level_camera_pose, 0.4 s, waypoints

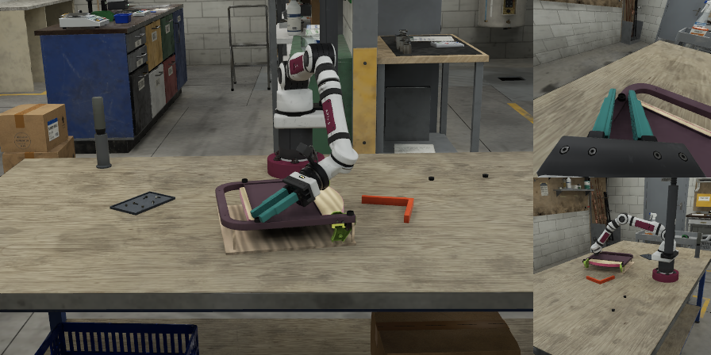R -29 551 1512, -78 36 -51, -54 0 84, 23. Camera 635, -1 29 96, 100 3 0
R493638628422536449446500584023

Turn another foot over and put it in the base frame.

R493634629
